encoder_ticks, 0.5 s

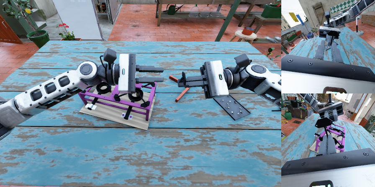R joints 31 65 -41 109 149 -56 68, 385 -136 198, 1 99 -13, 89 5 45, 2. L joints 47 38 -60 112 126 -31 85, 385 -58 231, 0 -100 -2, -85 1 -53, 20. Torso joints 352. Base. Head 0 50. Camera 117 0 461, 64 0 -77, 0 -100 0
2398,2790,1578,3287,3741,1412,2820,2,2584,2483,1366,3327,3476,1697,3013,20,352,0,0,2048,2047,2616

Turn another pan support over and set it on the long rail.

2380,2708,1621,3279,3714,1429,2816,0,2574,2469,1373,3323,3489,1702,3016,20,350,0,0,2048,2047,2616
